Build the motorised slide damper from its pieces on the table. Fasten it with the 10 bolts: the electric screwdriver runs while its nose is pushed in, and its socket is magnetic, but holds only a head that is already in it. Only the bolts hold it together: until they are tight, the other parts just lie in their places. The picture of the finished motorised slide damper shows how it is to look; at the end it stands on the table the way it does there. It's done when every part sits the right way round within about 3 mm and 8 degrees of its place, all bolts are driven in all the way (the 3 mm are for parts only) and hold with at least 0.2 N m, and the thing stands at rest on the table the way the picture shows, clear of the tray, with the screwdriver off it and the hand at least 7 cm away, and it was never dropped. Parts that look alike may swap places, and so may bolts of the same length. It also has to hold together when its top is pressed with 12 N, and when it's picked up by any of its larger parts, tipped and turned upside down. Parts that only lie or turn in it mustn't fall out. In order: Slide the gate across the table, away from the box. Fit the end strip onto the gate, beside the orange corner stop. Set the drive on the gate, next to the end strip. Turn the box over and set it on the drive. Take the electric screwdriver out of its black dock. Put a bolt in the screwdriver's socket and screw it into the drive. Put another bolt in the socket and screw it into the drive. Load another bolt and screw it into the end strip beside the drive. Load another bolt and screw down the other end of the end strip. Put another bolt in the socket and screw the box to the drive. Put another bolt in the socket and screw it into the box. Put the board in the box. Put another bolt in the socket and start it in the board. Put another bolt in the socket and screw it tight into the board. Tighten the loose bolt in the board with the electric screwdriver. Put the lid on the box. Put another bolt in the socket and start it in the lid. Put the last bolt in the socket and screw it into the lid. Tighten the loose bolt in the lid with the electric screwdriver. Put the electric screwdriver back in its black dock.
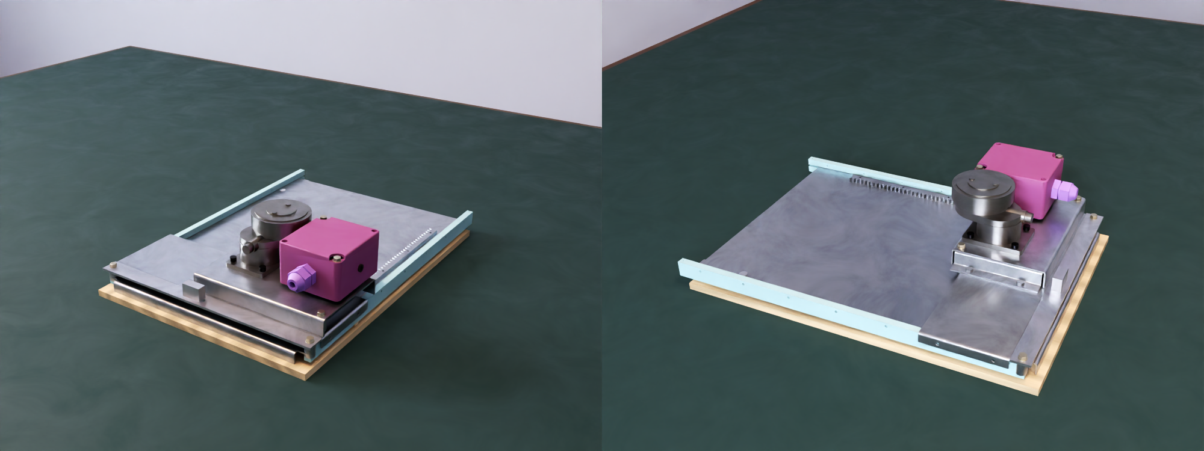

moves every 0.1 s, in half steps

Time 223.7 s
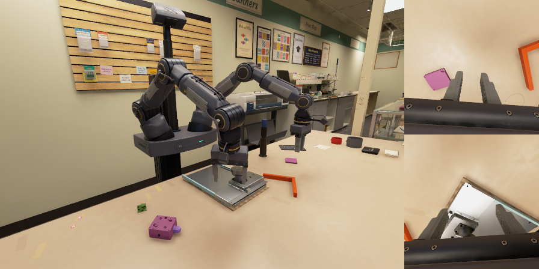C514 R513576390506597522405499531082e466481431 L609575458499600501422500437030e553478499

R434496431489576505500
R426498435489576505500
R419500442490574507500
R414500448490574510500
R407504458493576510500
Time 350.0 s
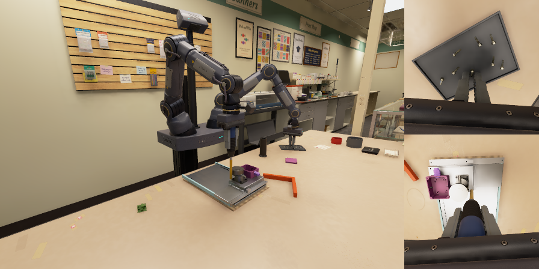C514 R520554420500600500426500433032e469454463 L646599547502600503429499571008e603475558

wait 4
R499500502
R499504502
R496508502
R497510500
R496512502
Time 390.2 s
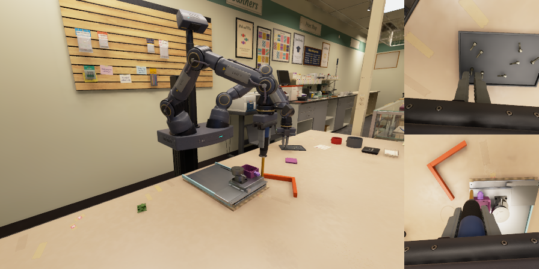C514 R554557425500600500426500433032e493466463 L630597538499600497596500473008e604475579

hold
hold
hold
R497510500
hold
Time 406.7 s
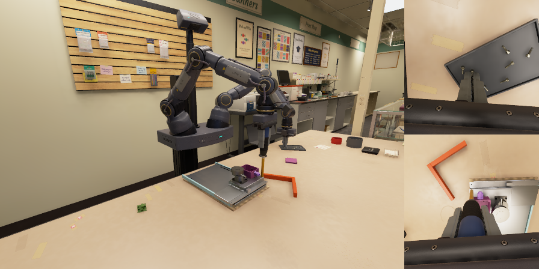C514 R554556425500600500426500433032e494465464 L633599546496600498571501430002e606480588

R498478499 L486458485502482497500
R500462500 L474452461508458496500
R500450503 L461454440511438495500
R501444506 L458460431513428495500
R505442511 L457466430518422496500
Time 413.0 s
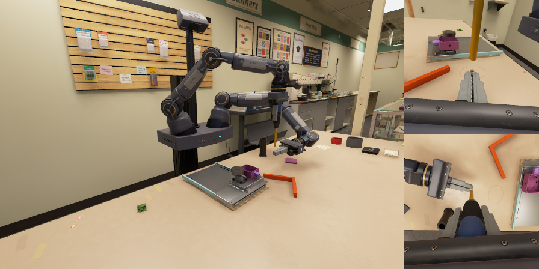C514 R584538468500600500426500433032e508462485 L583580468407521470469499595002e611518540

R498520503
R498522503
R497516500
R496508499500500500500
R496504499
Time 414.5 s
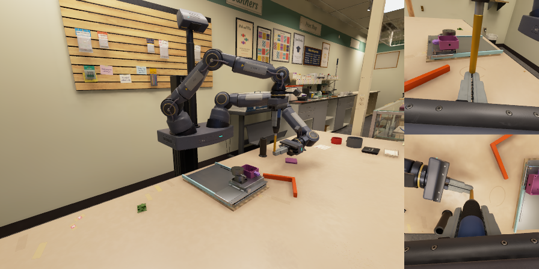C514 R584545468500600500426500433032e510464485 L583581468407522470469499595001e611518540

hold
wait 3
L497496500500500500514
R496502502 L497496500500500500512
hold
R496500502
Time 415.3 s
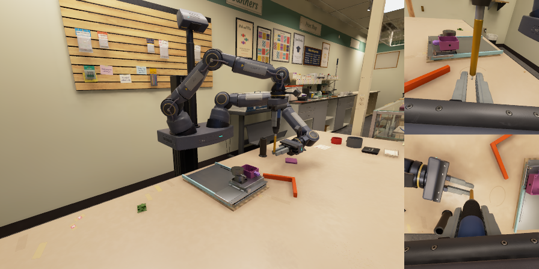C514 R583545468500600500426500433032e510464485 L583580468407522470469499595013e611518540

R497494500
hold
R497492500
hold
hold
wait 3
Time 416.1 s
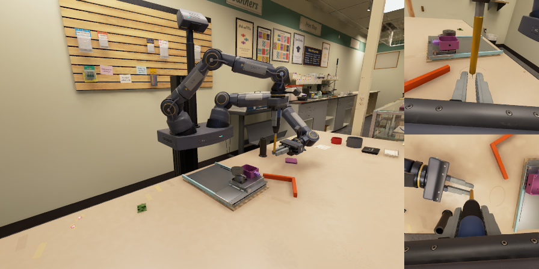C514 R583544468500600500426500433032e509464485 L583581468407521470469499595013e611518540

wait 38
R494492501
R496482499
R492478494 L500498503498502496500
R487482483 L506500509498508489500
R477492467 L516504516501514478500
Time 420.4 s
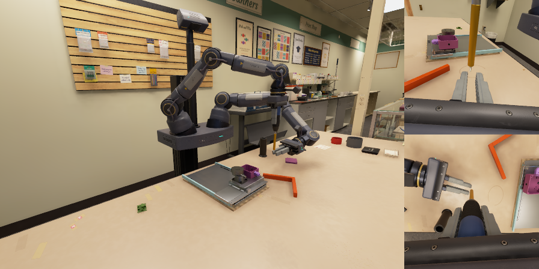C514 R582541466500600500426500433032e508463484 L584581468407524472471501596013e611517540

R469502451 L524508522500520468500
R463508442 L530508524500526463500
R463510439 L537508527500528458500
R463510439 L539508528501530457500
R465510443 L541508529499530457500
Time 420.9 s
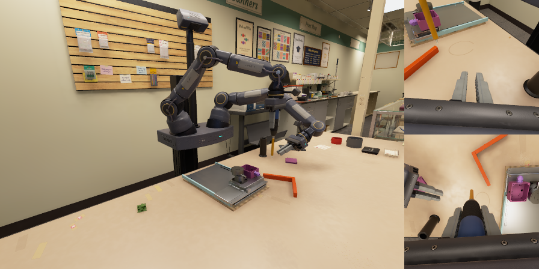C514 R574544452500600500426500433032e503462477 L593583475416554492494506600013e607507535

R465510443 L539506528499530457495
R463510439 L541506529500528456500
R461508438 L541506529500530456500
R461508438 L544508531499532460504
R461508438 L545508537496538460500
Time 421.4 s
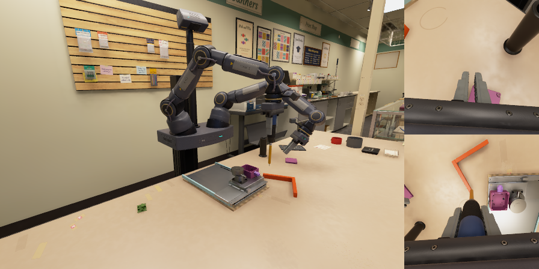C514 R565547436500600500426500433032e498463470 L604586482443581510524504597006e603495532

R463510442 L547506544493542465500
R466508451 L549504552489548470500
R472506460 L551504559489556475500
R479506470 L554504566486564478500
R487508483 L554506568484568481500
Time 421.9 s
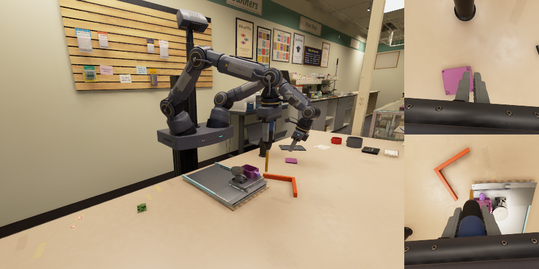C514 R558550423500600500426500433032e495465464 L618588496474594521566502575006e601484538

R492508494 L550506570484570484500e508472555
L544506576485574487500
L539504580483576490500
L536500584482578494500
L526502587482576497500
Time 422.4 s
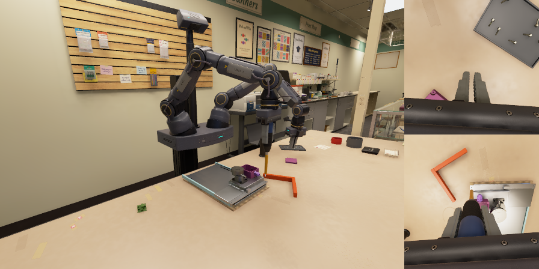C514 R557551422500600500426500433032e495466464 L630589516496599515598502518007e603476555

L516506598483580500500
L506508602483582503500
L500506600485582504500
L496506595485576504500
L493508581488564503500
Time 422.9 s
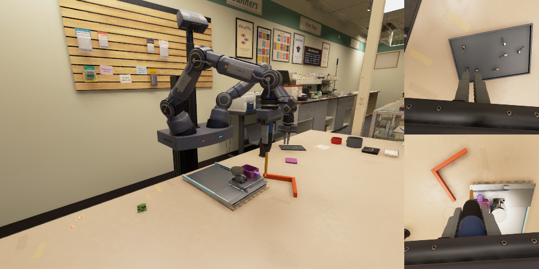C514 R557551423500600500426500433032e495466463 L632592542499600501586501448007e602472581

L494516557492544504500
L495526528496522502500
L497524508500508500500
L496512502
L497502500500500500500
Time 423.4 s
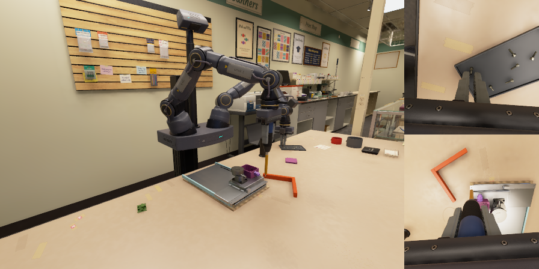C514 R557552422500600500426500433032e495466463 L631597549497600498573501431007e603475588

L497498500
hold
hold
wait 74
R497500500
R498512499 L498506499
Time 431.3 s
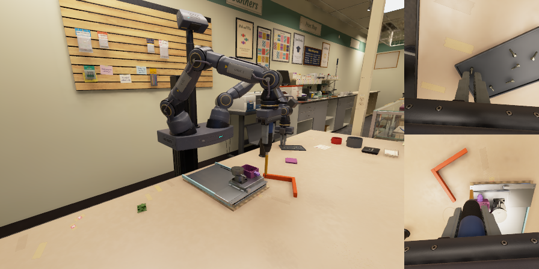C514 R557552423500600500426500433032e495466463 L631597549496600497573501431007e603475588

R500522497 L498512499
R500522497 L498512499
R498512499 L497506500
R497506500
R497502500 L497502500
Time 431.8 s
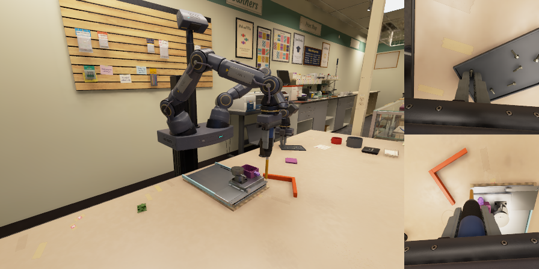C514 R557557422500600500426500433032e496468462 L631599549497600497573501431007e604477587

R497502500
R496502499
hold
hold
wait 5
R496496502
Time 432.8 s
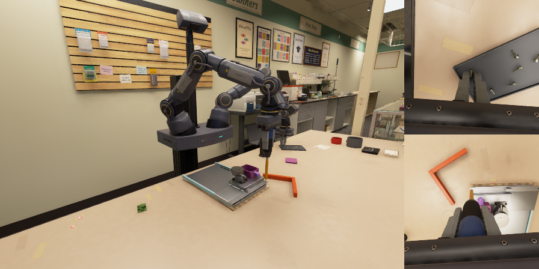C514 R557557422500600500426500433032e496469462 L631599549497600497573501432007e604477587

hold
R499494502
hold
R499496502
R496498502
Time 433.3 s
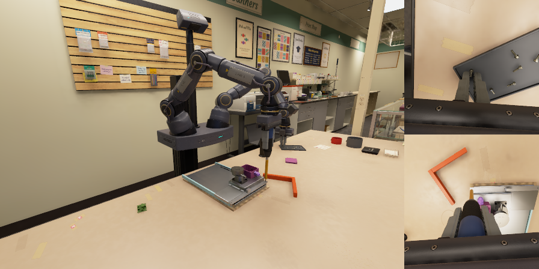C514 R557557422500600500426500433032e496468462 L631599549497600497573501432007e604477587

R497498500
R498498499
R497498498
R497498498
hold
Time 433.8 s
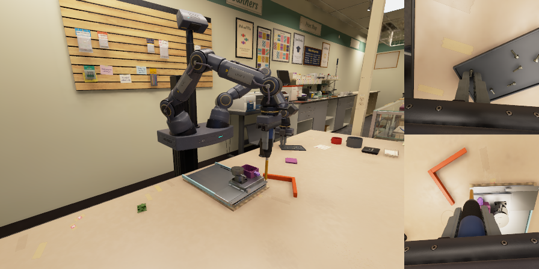C514 R557557422500600500426500433032e496469462 L631599549497600497573501432007e604477587

R497498500
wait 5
R497498500
hold
hold
R499498502
R498498503
R499498504
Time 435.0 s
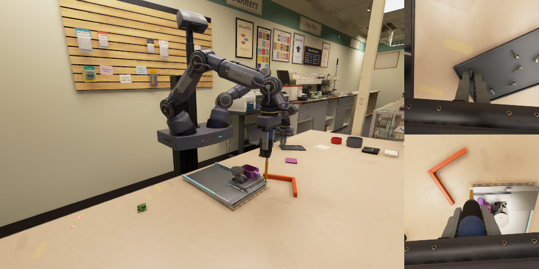C514 R557558422500600500426500433032e496469462 L631599549497600497573501432007e604477587

hold
R499498502
hold
R497498500
hold
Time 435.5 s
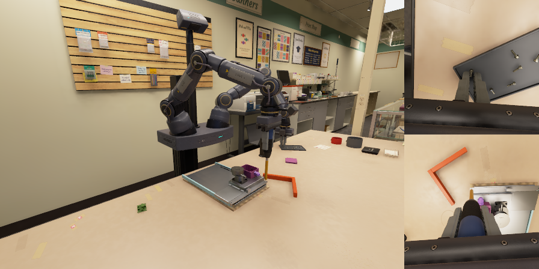C514 R557558422500600500426500433032e497469462 L631599549497600497573501432007e604477587

hold
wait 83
R497500500
R497506500
R497510500
R497512500
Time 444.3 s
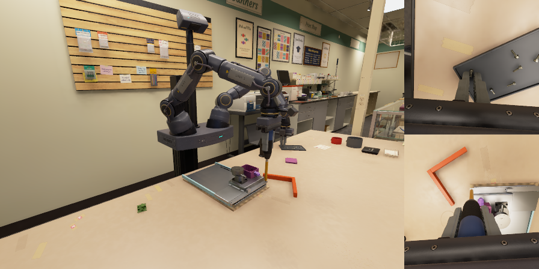C514 R557559422500600500426500433032e497469462 L631599549497600497573501432007e604477587

R497514500
hold
hold
R497508500
hold
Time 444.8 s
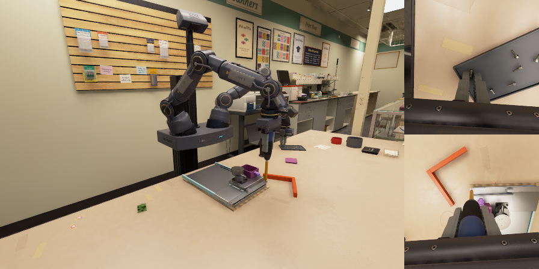C514 R557560422499600500426500433032e497470462 L631599549497600497573501432007e605477587

R497510500
hold
hold
R497510500
hold
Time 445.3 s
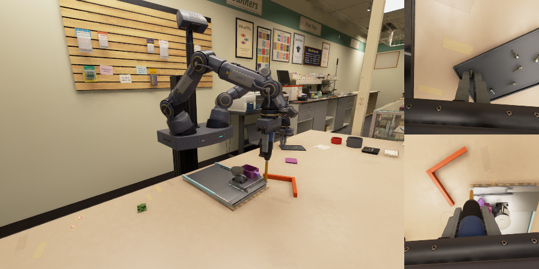C514 R557560422499600500426500433032e497470462 L631599549497600497573501432007e604477587

hold
hold
R497510500
hold
hold
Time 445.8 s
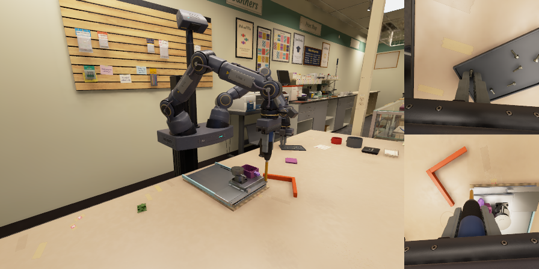C514 R557560422499600500426500433032e497470462 L631599549497600497573501432007e605477587

R496510502
hold
R497510500
R497510500
hold
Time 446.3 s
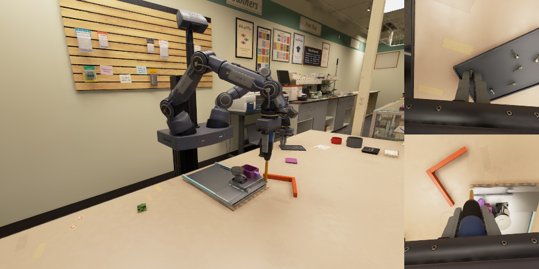C514 R557560422500600500426500433032e497470462 L631599549497600497573501432007e604477587

hold
R497510500
hold
hold
R497510500
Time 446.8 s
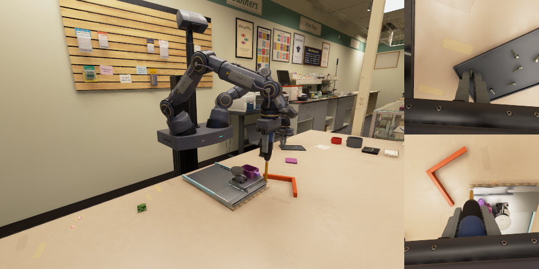C514 R557561422499600500426500433032e497470462 L631599549497600497573501432007e604477587

hold
R497512500
hold
R496510502
hold
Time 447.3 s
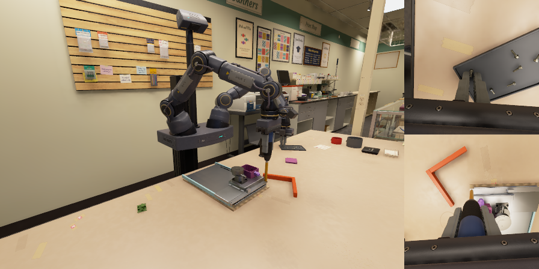C514 R557561422500600500426500433032e497470462 L631599549497600497573501432007e605477587

hold
R497510500
hold
R497510500
hold
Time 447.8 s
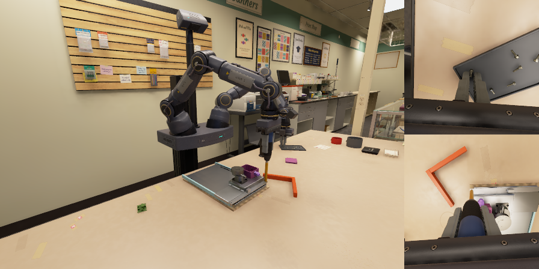C514 R557561422500600500426500433032e497470462 L631599549497600497573501432007e604477587

hold
R497512500
hold
R497510500
hold
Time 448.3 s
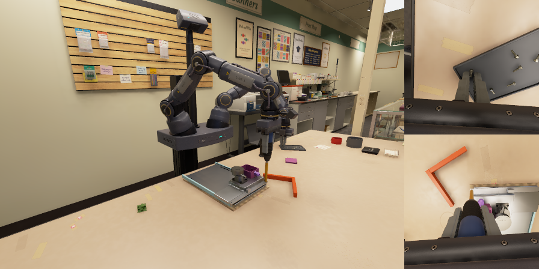C514 R557561422499600500426500432032e497470461 L631599549497600497573501432007e605477587

hold
hold
R497512500
hold
R497510500
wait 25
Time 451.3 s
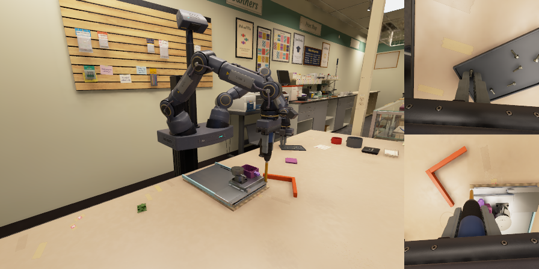C514 R557561422500600500426500433032e497470461 L631599549497600497573501432007e605477587

hold
hold
hold
hold
hold
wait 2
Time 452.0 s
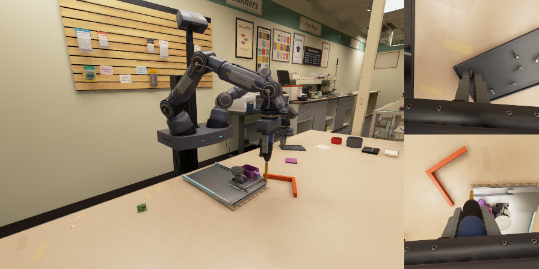C514 R557561422500600500426500433032e497470461 L631599549497600497573501432007e605477587

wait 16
L499502502500500500493
hold
hold
hold
hold
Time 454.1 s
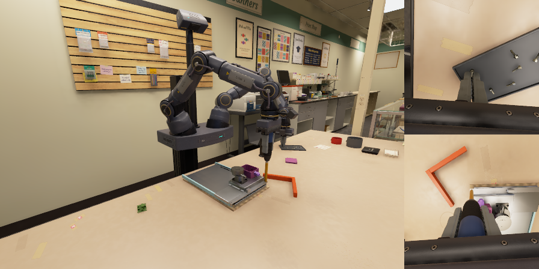C514 R557561422500600500426500433032e497470461 L632599549497600497573500431002e605477587

L496502502
R496508502 L496496502
R496500502 L494480501502496501500
R496488502 L490462490503486500500
R497470500 L476452465505464496500e480460469
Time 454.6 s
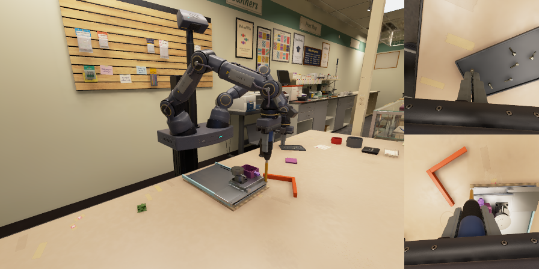C514 R557560422500600500426500433032e497469462 L630595547497600498578501437002e603474586

R497454500 L463454442511442495500
R496434502 L457460425515428493500
R498434506 L455466421518422496500
R504436515 L454474423521424498500
R512444528 L455480429524426500500
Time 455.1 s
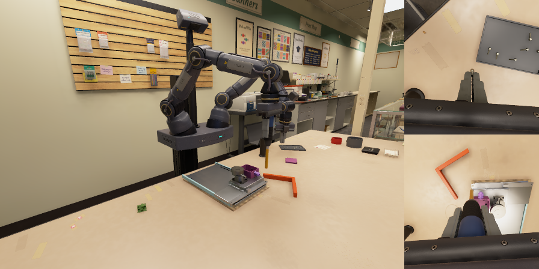C514 R558544424500600500426500433032e494464465 L620586528498599513600503497002e598466566

R520460541 L457488437527430504500e501520420
R527474551 L456494441527434507500
R531482559 L453498442527436510500
R533488563 L454500440528438513500
R533494563 L456498444526442516500
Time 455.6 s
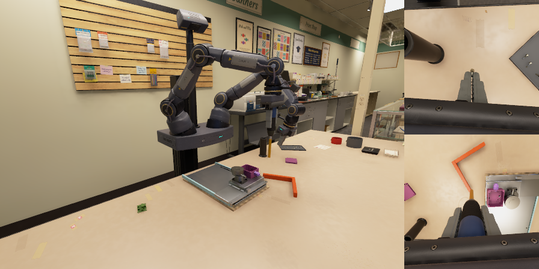C514 R566539438500600500426500433032e497461472 L608584512477592531584503554002e598473546

R535496564 L458496445524446517500
R535496564 L458494445524448522500
R535496562 L460494447521450525500
R537496561 L458496448517450527500
R538498564 L458496448516452529500
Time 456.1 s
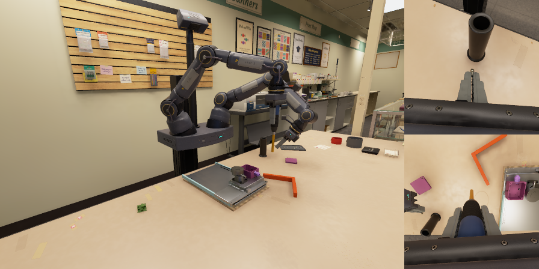C514 R576539455500600500426500433032e503461479 L598583498444577530550503586002e601487535

R533498560 L463496449513454529500
R526498553 L467496450511456530500
R519498546 L469496451508458530500
R514496535 L469496451505460531500
R510496524 L470494449503460534500
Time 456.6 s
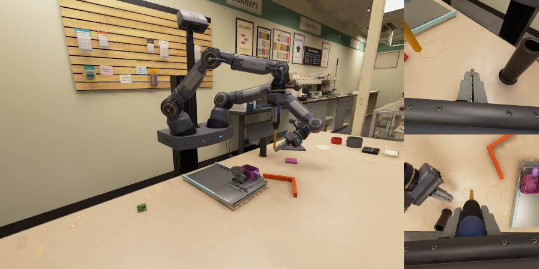C514 R583539467500600500426500433032e508463485 L590582484417555509513503599002e605501532

R506498516 L472494450500460534500
R501498508 L474496450501460533500e519552521
L473494451500460532500
L477494454500464532500
L479494460500468527500
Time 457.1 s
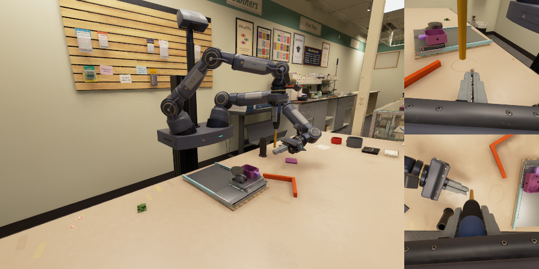C514 R584539468500600500426500433032e509463486 L584581471406528479478501598002e609513537

L485494470500476520500
L488494482499484512500
hold
hold
hold
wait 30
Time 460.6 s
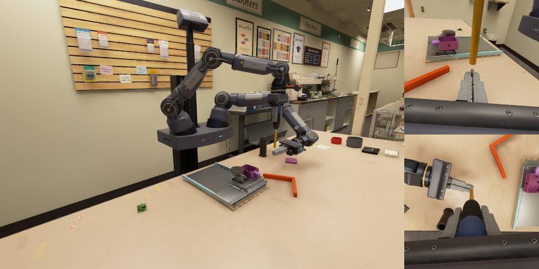C514 R584539468500600500426500433032e509463486 L582581468407521470469500595002e610516539

R494504501
R492514501
R492516501
R496510502
R496506502
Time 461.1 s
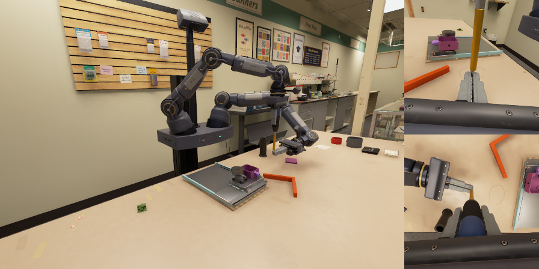C514 R583543468500600500426500433032e509463485 L582581468407521470469500595002e610516539

R497504500
R496504499
R496506499
R496506499
R496508499
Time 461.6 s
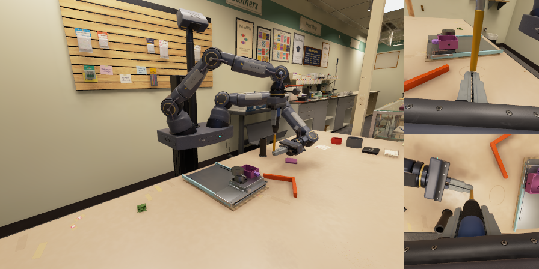C514 R583544468500600500426500433032e509463485 L582581468407522470469499595002e610516539

R496510499
R496510499
hold
hold
R496506499
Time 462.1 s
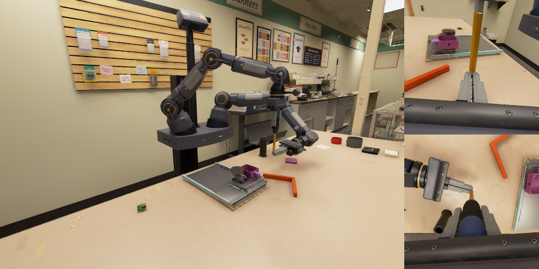C514 R583545468500600500426500433032e509463485 L582581468407522470469500595002e610516539

hold
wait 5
L497496500500500500515
R497502500 L497496500500500500511
R497500500
hold
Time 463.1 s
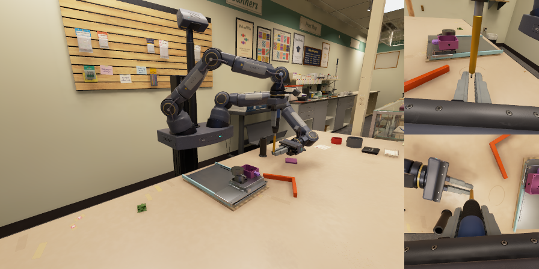C514 R583545468500600500426500433032e509463485 L582581468407522470469500595016e610516539

R498498503
hold
R499492502
hold
hold
hold
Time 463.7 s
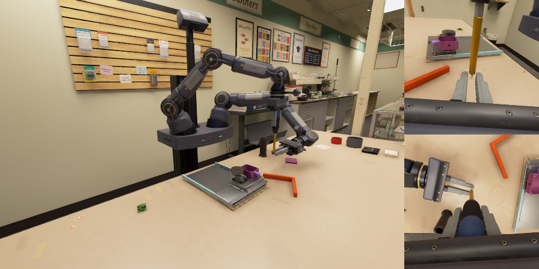C514 R583544468500600500426500433032e509463485 L582581468407522470469500595013e610516539

hold
hold
hold
hold
hold
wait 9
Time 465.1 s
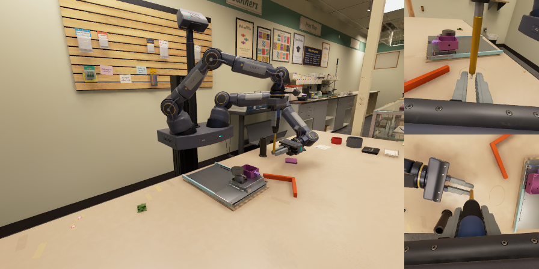C514 R583544468500600500426500433032e509463485 L582581468407522470469499595013e610516539

hold
hold
hold
hold
hold
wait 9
